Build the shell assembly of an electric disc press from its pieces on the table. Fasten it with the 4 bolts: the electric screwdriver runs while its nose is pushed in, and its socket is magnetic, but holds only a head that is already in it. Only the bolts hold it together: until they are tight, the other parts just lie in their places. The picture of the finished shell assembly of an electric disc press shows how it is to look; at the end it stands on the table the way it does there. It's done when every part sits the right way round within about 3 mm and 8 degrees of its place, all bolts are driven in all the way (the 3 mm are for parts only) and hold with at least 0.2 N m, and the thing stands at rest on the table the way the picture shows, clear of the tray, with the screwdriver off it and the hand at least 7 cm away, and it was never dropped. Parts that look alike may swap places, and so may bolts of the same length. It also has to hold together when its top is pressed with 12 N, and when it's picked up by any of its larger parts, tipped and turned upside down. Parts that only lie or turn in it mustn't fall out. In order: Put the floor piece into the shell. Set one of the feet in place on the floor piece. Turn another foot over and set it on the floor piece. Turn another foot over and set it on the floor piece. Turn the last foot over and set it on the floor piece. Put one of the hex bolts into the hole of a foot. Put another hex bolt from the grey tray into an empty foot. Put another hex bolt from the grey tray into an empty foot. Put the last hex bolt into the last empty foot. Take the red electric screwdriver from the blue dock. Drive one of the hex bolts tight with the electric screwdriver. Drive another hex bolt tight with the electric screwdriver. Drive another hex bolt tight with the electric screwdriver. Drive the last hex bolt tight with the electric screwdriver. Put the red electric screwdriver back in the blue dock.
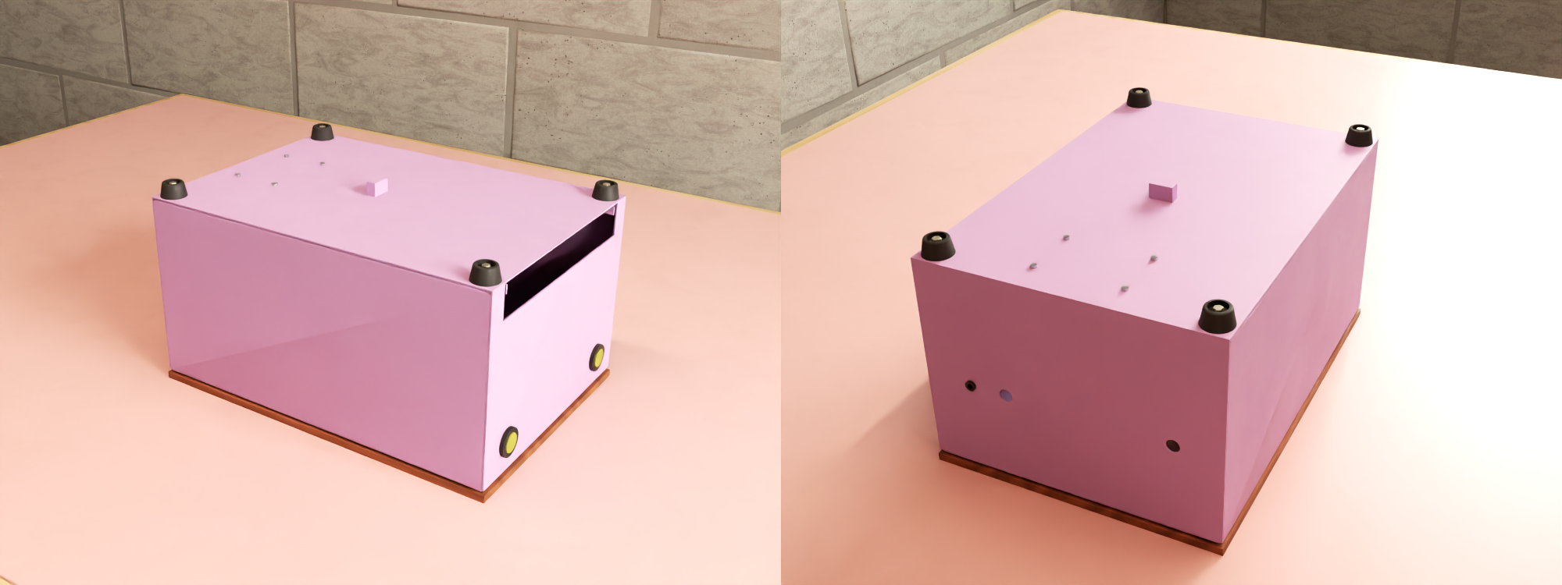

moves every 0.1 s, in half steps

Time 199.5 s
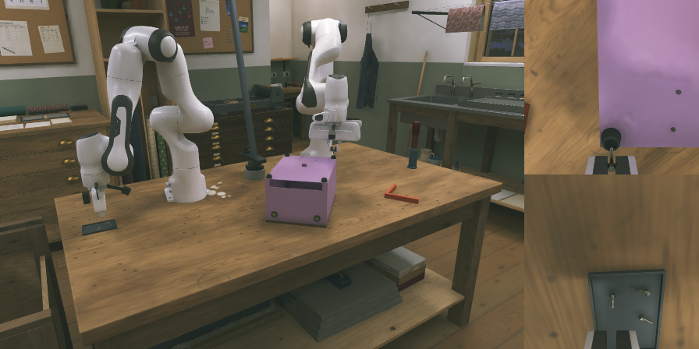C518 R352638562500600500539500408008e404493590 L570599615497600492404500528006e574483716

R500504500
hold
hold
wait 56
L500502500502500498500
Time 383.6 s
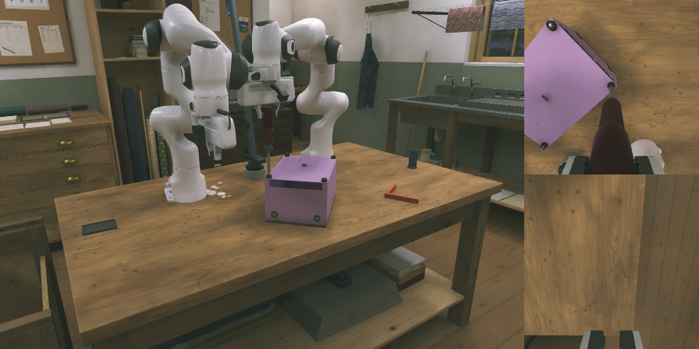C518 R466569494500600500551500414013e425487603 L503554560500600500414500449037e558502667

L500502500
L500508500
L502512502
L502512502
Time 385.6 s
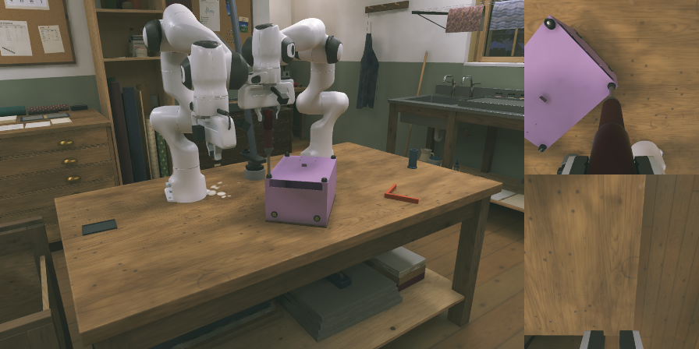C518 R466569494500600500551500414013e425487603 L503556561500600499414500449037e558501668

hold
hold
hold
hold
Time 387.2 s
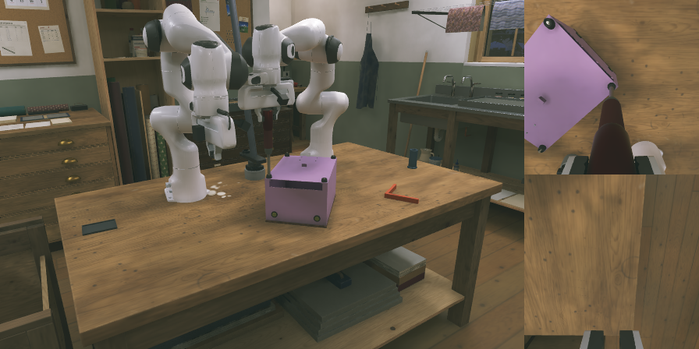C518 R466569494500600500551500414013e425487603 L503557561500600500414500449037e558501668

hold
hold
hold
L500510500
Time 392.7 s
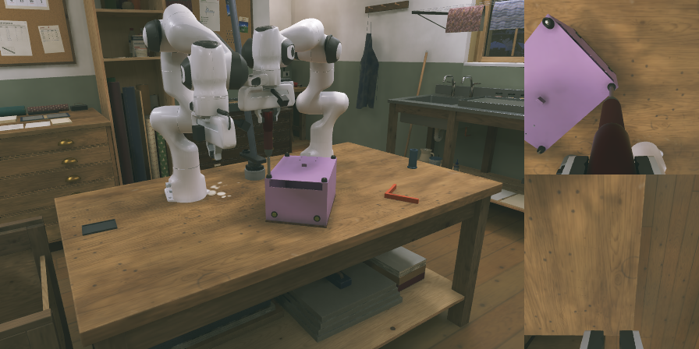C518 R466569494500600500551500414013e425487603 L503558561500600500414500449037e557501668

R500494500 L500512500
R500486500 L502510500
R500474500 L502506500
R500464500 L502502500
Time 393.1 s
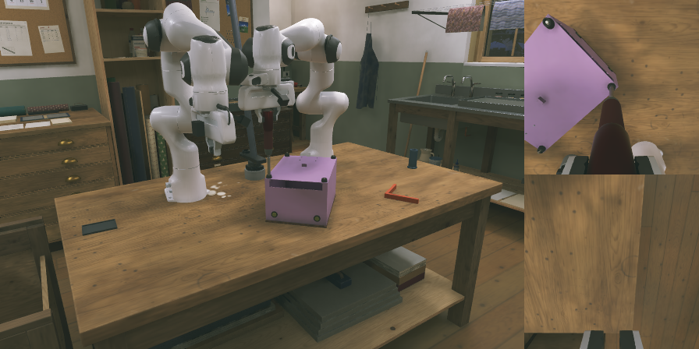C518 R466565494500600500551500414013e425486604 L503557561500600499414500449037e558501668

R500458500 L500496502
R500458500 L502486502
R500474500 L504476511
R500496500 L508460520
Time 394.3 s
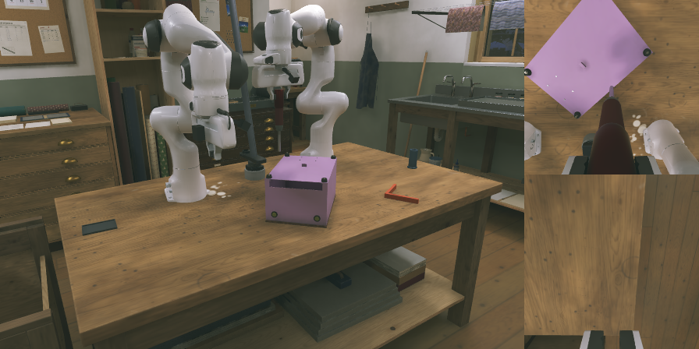C518 R466569494500600500551500414013e425487603 L514543591500600499414499450037e565485700

L534492596
R500500500 L530494594
L527498591
L524502586
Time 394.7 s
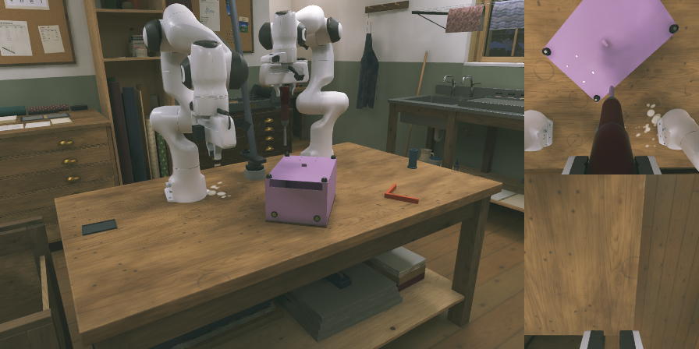C518 R466569494500600500551500414013e425487603 L522543614500600500413500450037e568483722

L519512579
L513520568
L506524552
L503522535
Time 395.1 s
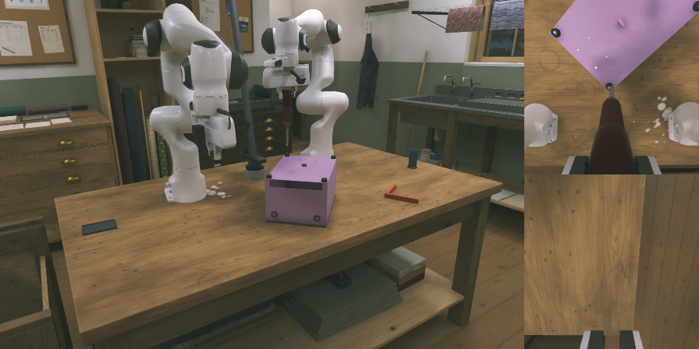C518 R466569494500600500551500414013e425487603 L524547626500600500413500450037e571485736

L500518520
L500514510
L499506504
hold
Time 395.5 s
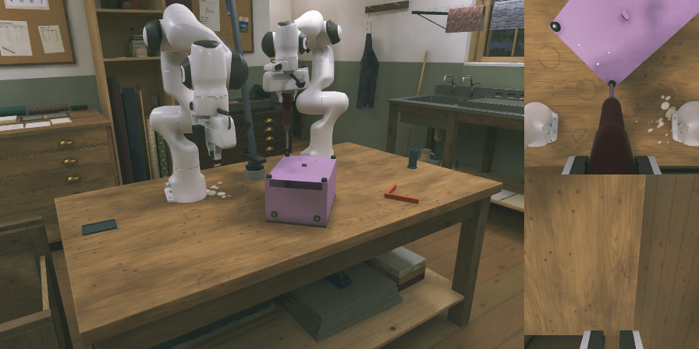C518 R466569494500600500551500414013e425487603 L524550629500600500413500450037e571486738

hold
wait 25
L500502500
L500506502
L500510502
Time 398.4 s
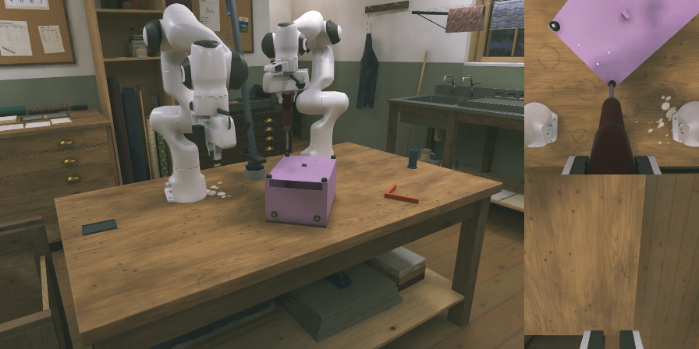C518 R466569494500600500551500414013e425487603 L524552629500600500413500450037e571486738

L500512502
L500510500
L500506500
L500502500
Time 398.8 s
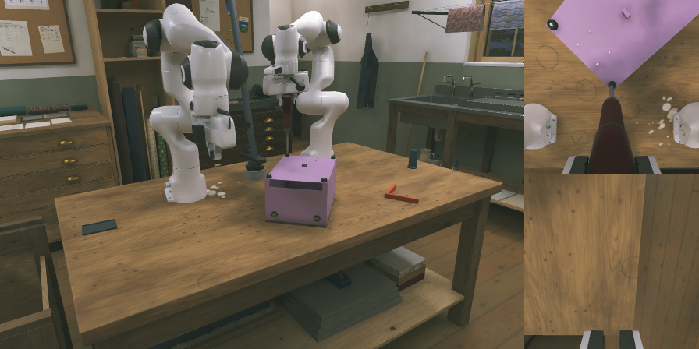C518 R466569494500600500551500414013e425487603 L524554629500600500413500450037e571486738

L500502500
hold
hold
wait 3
L500500500
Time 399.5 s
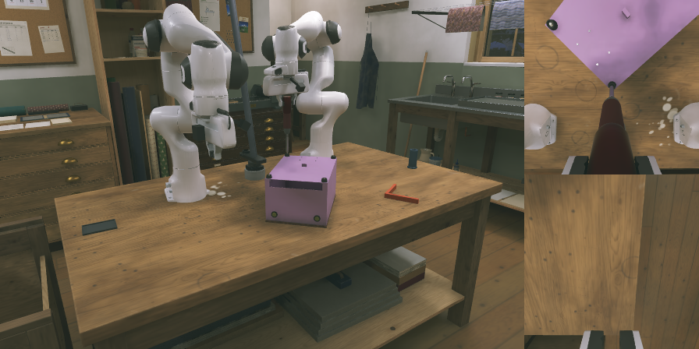C518 R466569494500600500551500414013e425487603 L524554629500600500413500450037e571486738

L500504500
L500508500
L500510500
L500510500
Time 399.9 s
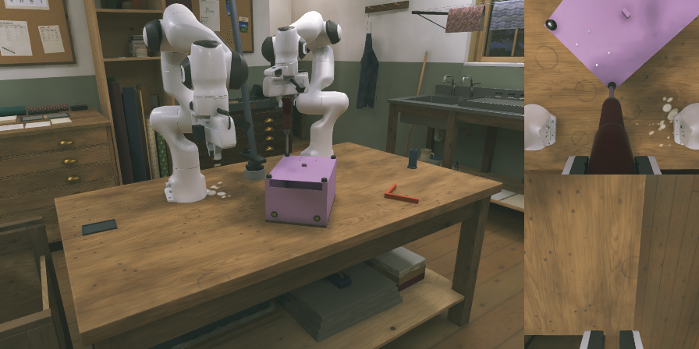C518 R466569494500600500551500414013e425487603 L524555629500600500413500450037e571486738

L498508498
hold
hold
L500508500
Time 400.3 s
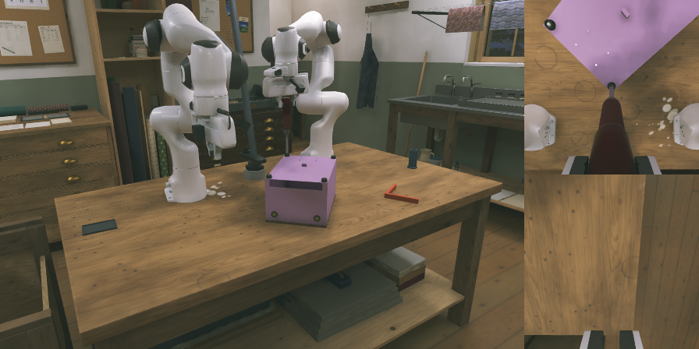C518 R466569494500600500551500414013e425487603 L524555629500600500413500450037e571486737

hold
hold
L500508502
hold
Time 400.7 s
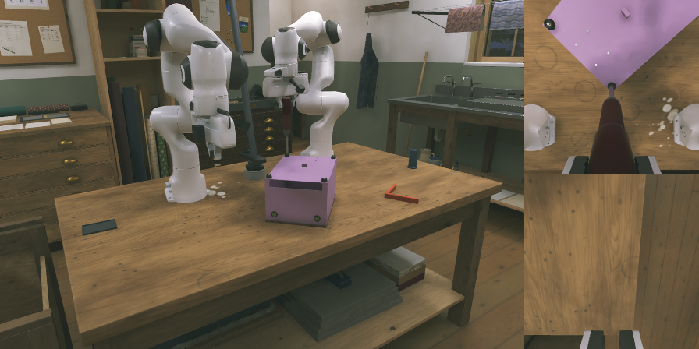C518 R466569494500600500551500414013e425487603 L524556629500600500413500450037e571486737

L500508500
L500508500
hold
hold
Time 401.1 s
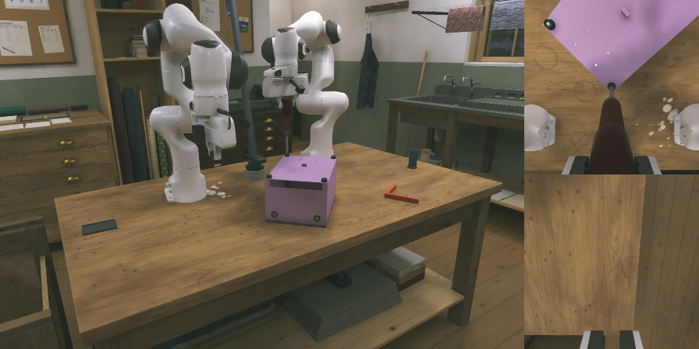C518 R466569494500600500551500414013e425487603 L524556629500600500413500450037e571486737

L500510500
hold
hold
hold
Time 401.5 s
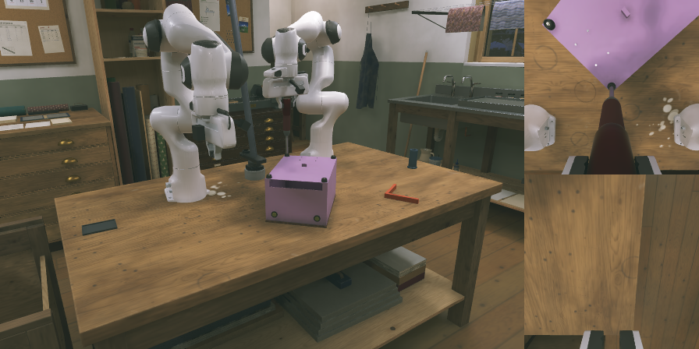C518 R466569494500600500551500414013e425487603 L524556629500600500413501450037e571486737

hold
hold
hold
hold
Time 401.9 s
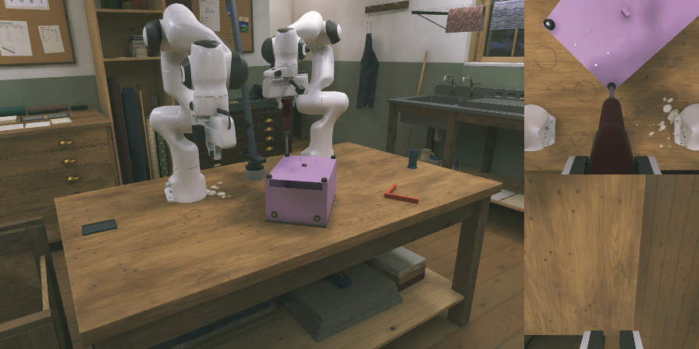C518 R466569494500600500551500414013e425487603 L524556629500600500413501450037e571486737

hold
hold
hold
L500510500
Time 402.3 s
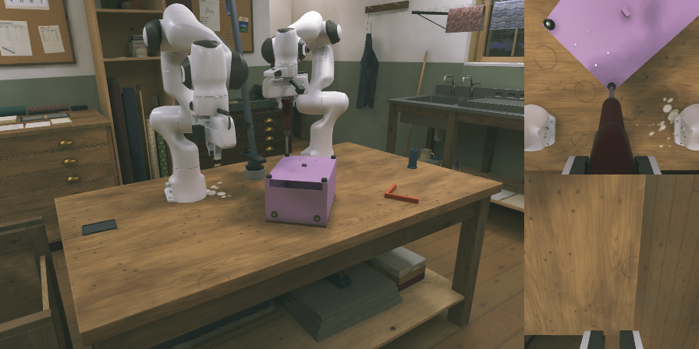C518 R466569494500600500551500414013e425487603 L524556629500600500413500450037e571486737

hold
L502508500
hold
hold
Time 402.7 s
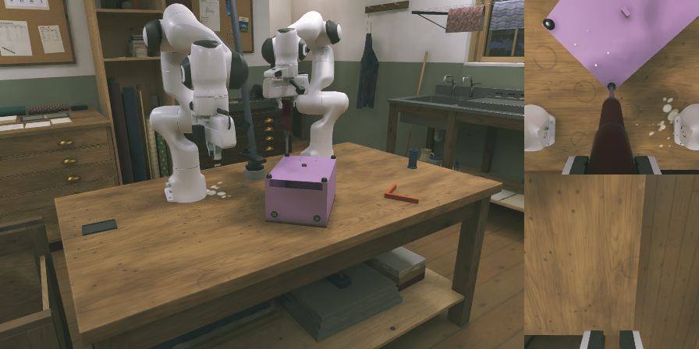C518 R466568494500600500551500414013e425487603 L524557629500600500413500450037e571486737

L500510500
hold
hold
hold
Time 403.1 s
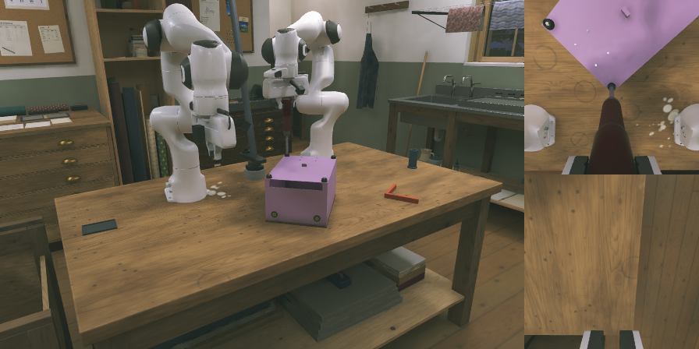C518 R466569494500600500551500414013e425487603 L524557629500600501413500450037e571486737

hold
hold
hold
hold
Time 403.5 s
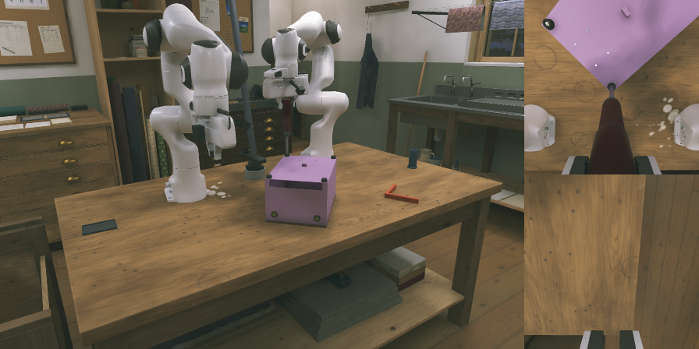C518 R466569494500600500551500414013e425487603 L524557629500600501413500450037e571486737

L500510500
hold
hold
hold
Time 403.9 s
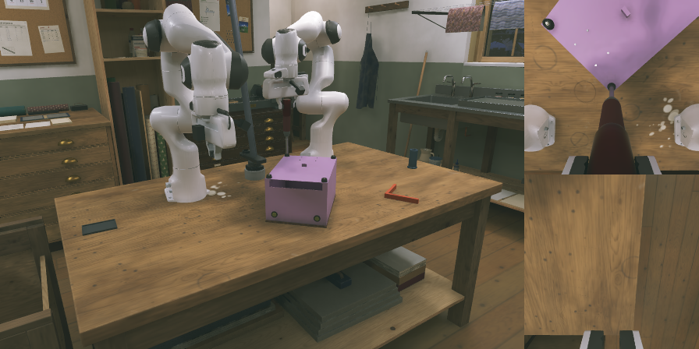C518 R466569494500600500551500414013e425487603 L524557629500600501413501450037e571486737

hold
hold
hold
L502510502
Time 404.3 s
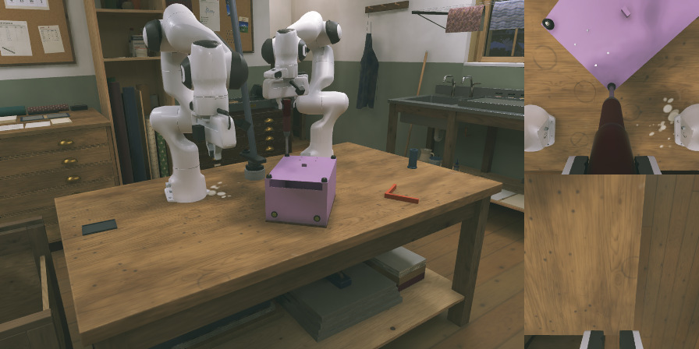C518 R466569494500600500551500414013e425487603 L524557629500600501413500450037e571486737

hold
hold
L500508500
hold
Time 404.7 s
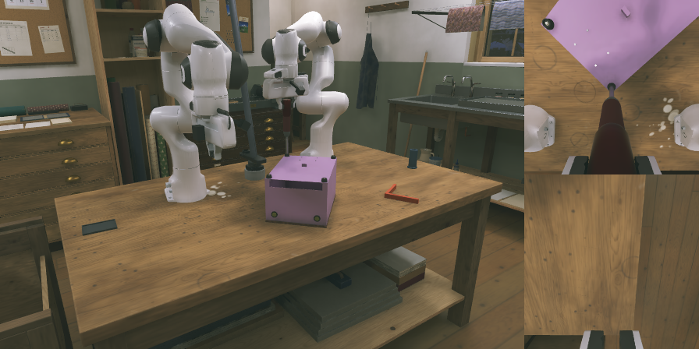C518 R466569494500600500551500414013e425487603 L524557629500600500413500450037e571486737

L500510500
hold
hold
hold
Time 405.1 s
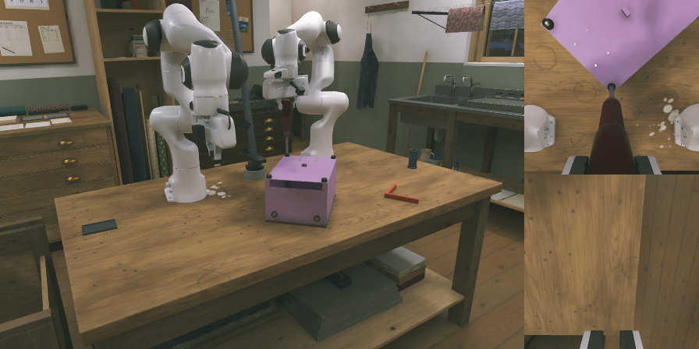C518 R466569494500600500551500414013e425487603 L524557629500600501413500450037e571486737

hold
hold
L502510500
hold
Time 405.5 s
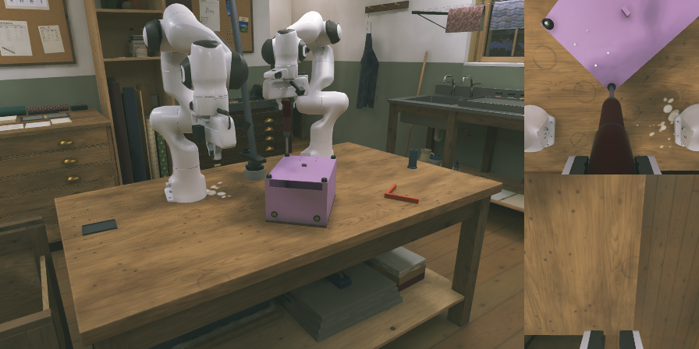C518 R466569494500600500551500414013e425487603 L524558629500600501413500450037e571486737

hold
hold
hold
hold
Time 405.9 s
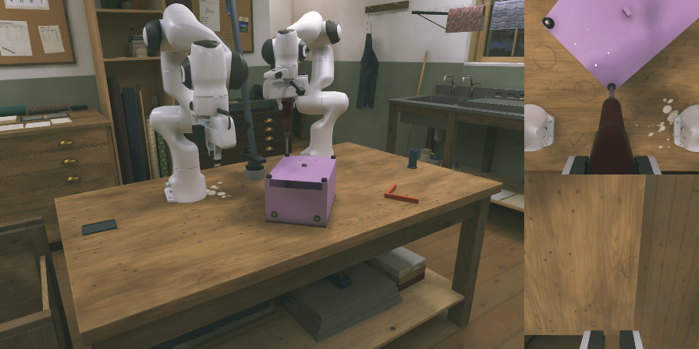C518 R466569494500600500551500414013e425487603 L524558629500600501414500449037e571486737

hold
hold
hold
hold
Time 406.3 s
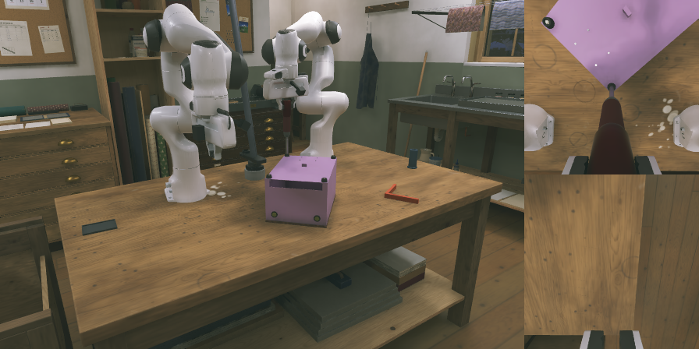C518 R466569494500600500551500414013e425487603 L524558629500600501414500449037e571486737

L500510502
hold
hold
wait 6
L500510500
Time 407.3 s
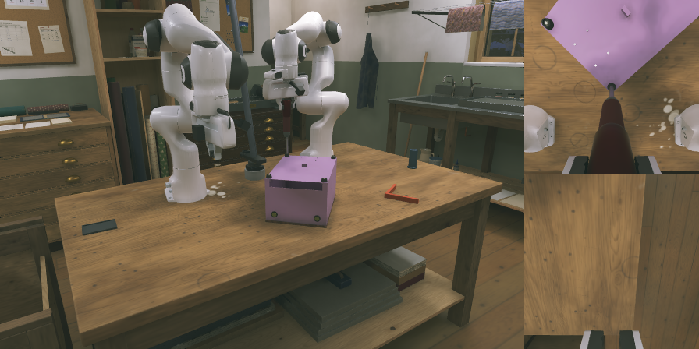C518 R466569494500600500551500414013e425487603 L524558629500600500413500450037e571486737

hold
hold
hold
hold
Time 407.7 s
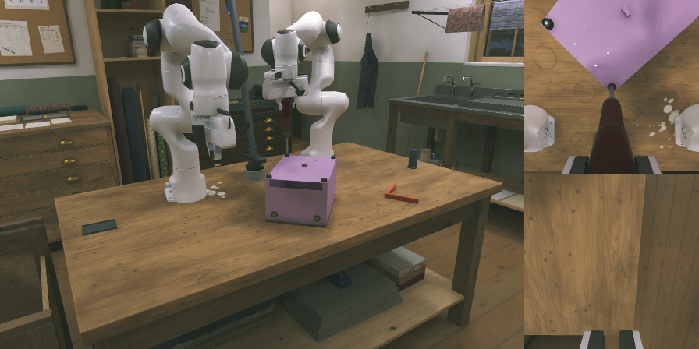C518 R466569494500600500551500414013e425487603 L524558629500600501413501450037e571486737

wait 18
L502508500
L502506500
L500502500
L500496500
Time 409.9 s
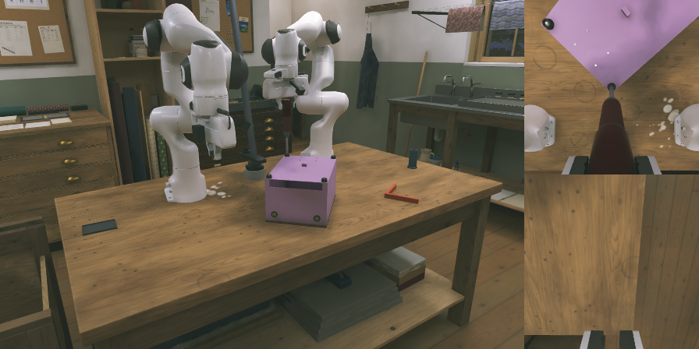C518 R466569494500600500551500414013e425487603 L524557629500600501413501450037e571486737

L502488500
L508480500
L517466497
L530460494500498500500
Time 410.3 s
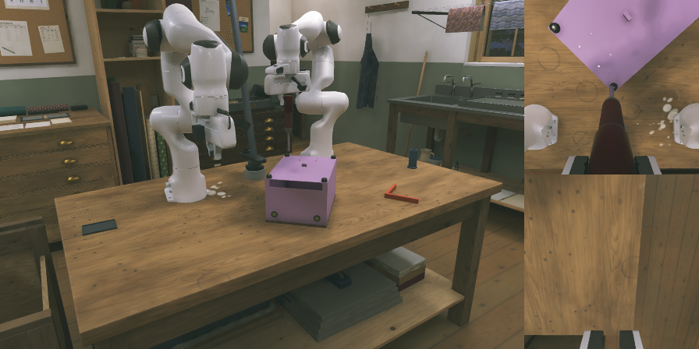C518 R466569494500600500551500414013e425487603 L526552628500600500413500450037e571486738

L549460489500494500500
L568464487500488500500
L584470486500482500500
L596476486500478500500
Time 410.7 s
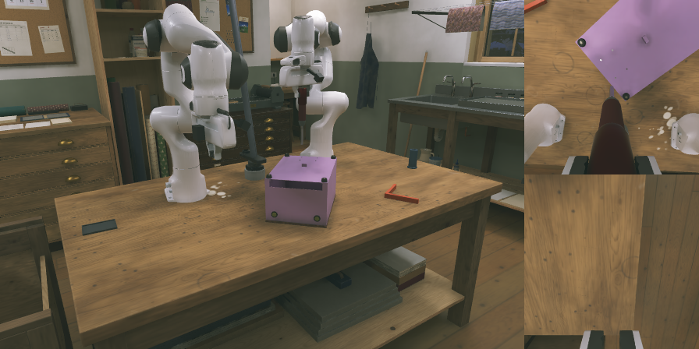C518 R466569494500600500551500414013e425487603 L542545626500600500419500442037e572487741

L604482490500474498500
L607486495500472498500
L606492499500472500500
L606494501500474500500
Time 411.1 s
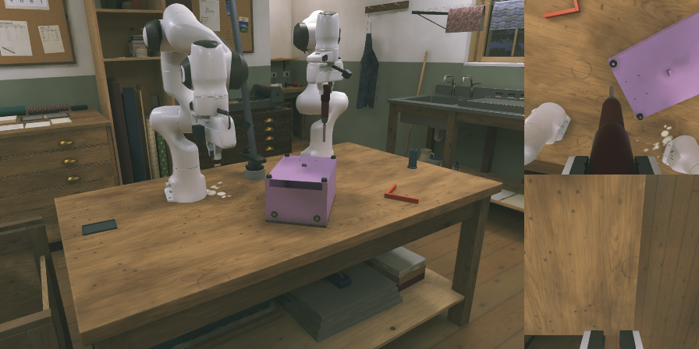C518 R466569494500600500551500414013e425487603 L562543625500600500431500428037e571488744

L606494503500474498500
L607494505500476498500
L608496511500476500500
L607498515500476500500
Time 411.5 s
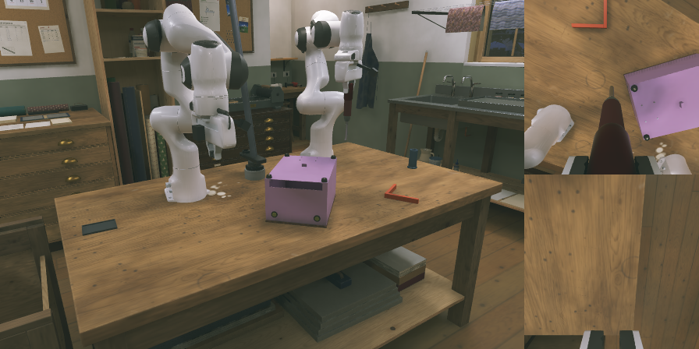C518 R466569494500600500551500414013e425487603 L587543627499600500447500415037e570488745

L606500519500476498500
L604502523500476498500
L603502526500476498500
L600504530500476498500
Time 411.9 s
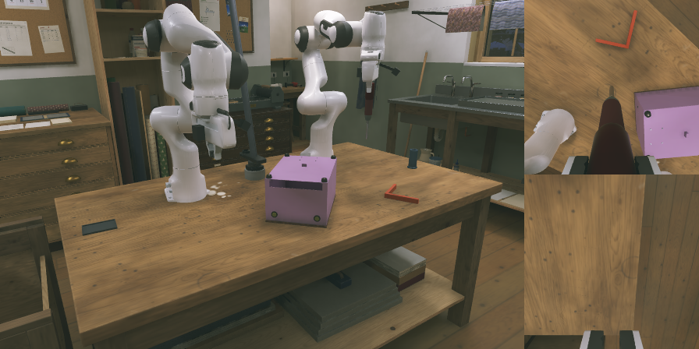C518 R466569494500600500551500414013e425487603 L610544632500600501463501407037e568488744

L599504536500478498500
L596504539500478500500
L593504543500476500500
L591504546500476498500e505498497
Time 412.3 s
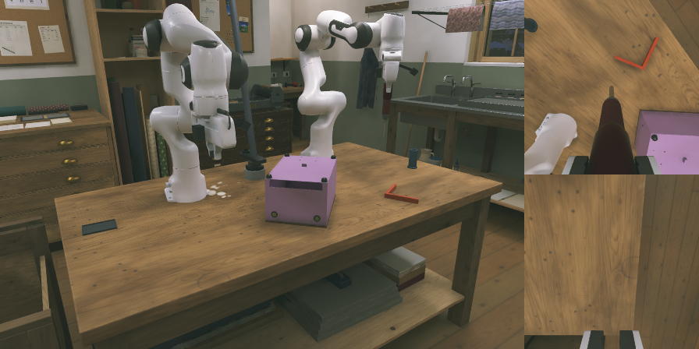C518 R466569494500600500551500414013e425487603 L628545639499600501477500403037e568487743

L590506550500478498500
L589508554500476500500
L588510560500476500500
L585512564500476498500
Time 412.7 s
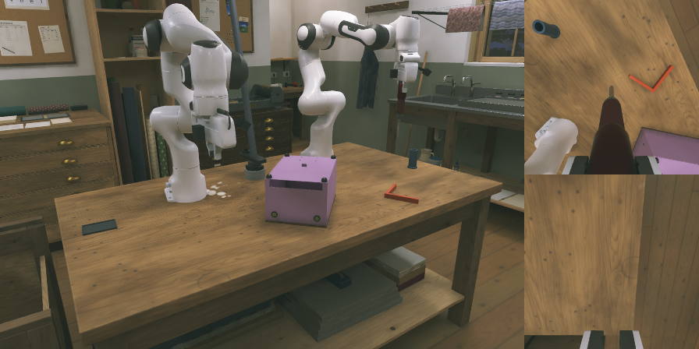C518 R466569494500600500551500414013e425487603 L649547653499600500497500400037e569487741

L583512567500474498500
L578512570500474498500
L575510574498474500500
L571514575500474500500
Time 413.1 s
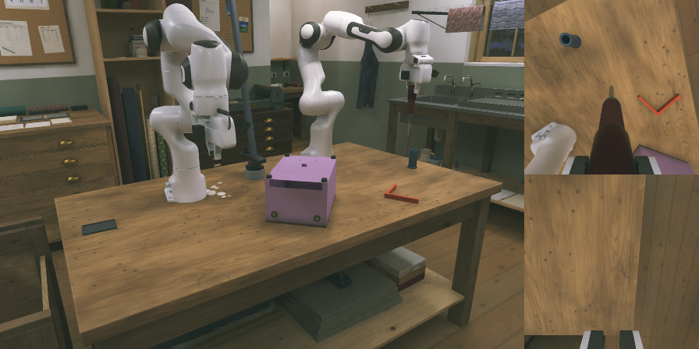C518 R466569494500600500551500414013e425487603 L666550669499600500516500401037e569486739

L566516578500472498500
L561518581500472498500e509498496
L557520585500470500500
L553524584500470500500
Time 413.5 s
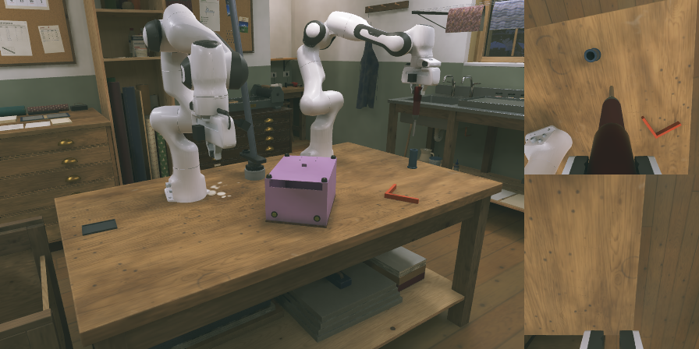C518 R466569494500600500551500414013e425487603 L678555686499600499537500407037e571486737

L547530581502474498500
L542532578502480498500
L532532565500486500500
L523528549500490500500
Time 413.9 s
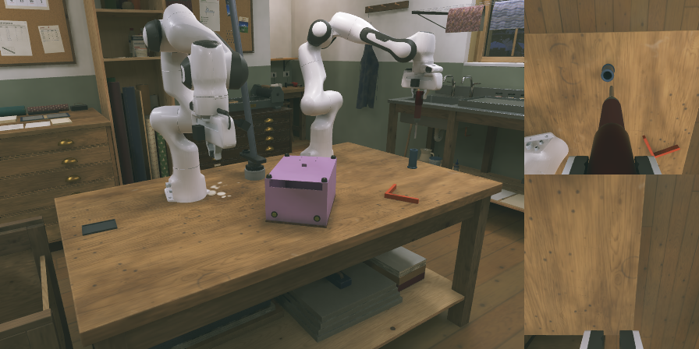C518 R466569494500600500551500414013e425487603 L687562702499600499550500413037e574485735

L512522531
L507516516
L503518507
L502526500
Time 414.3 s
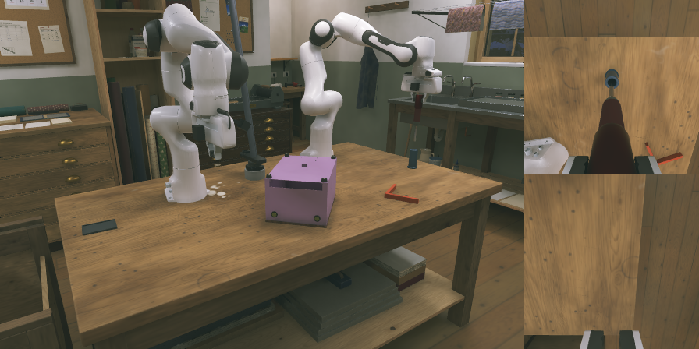C518 R466569494500600500551500414013e425487603 L688566705500600500551500414037e576485734

L500542500
L500556500
L498566500
L500568500
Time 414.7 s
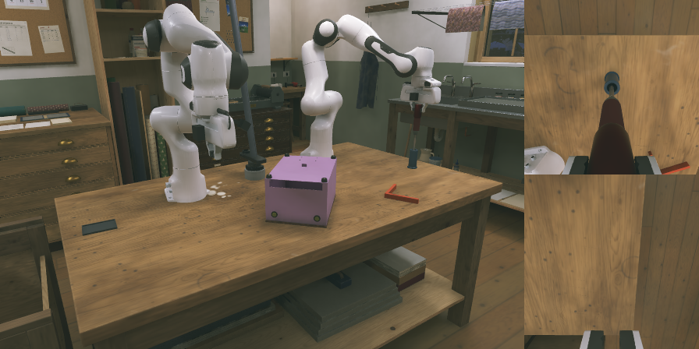C518 R466569494500600500551500414013e425487603 L688579705499600500551500414037e579484730

L500564500
L498558500
L498548500
L500536498
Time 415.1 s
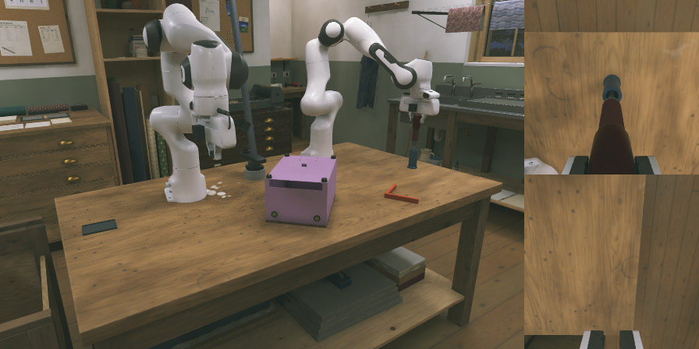C518 R466569494500600500551500414013e425487603 L688591705500600500550500414037e585484725

L500524498
L500514500
hold
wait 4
L500500500
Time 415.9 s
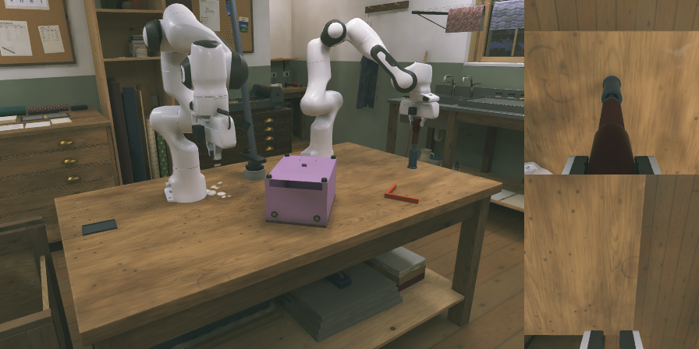C518 R466569494500600500551500414013e425487603 L688594705500600500550500414037e587484723

L500502500
L498506500
L498506500
L500506500
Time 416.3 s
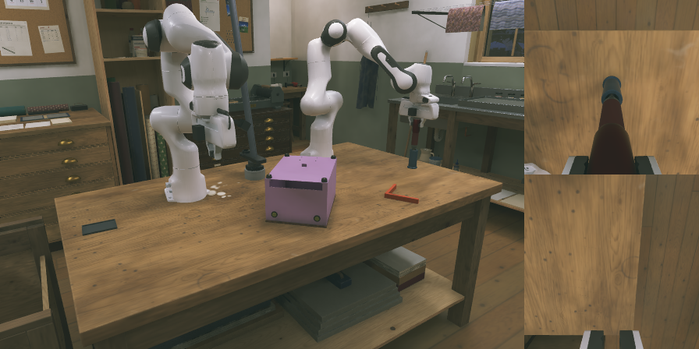C518 R466569494500600500551500414013e425487603 L688595705500600500550500414037e587484722

L500506500
L500508500
L500508500
hold
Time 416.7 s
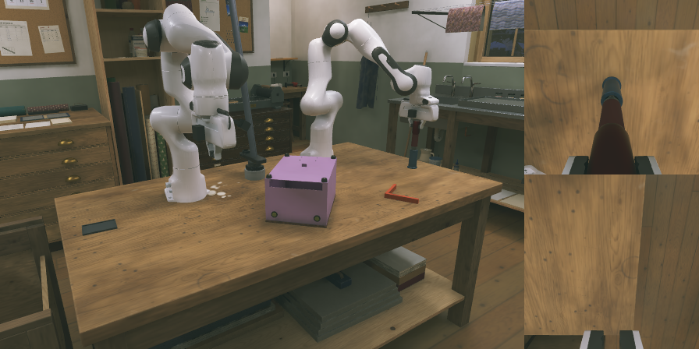C518 R466569494500600500551500414013e425487603 L688597705499600500550500414037e588484721

L500502500
L500502500
hold
L500500500
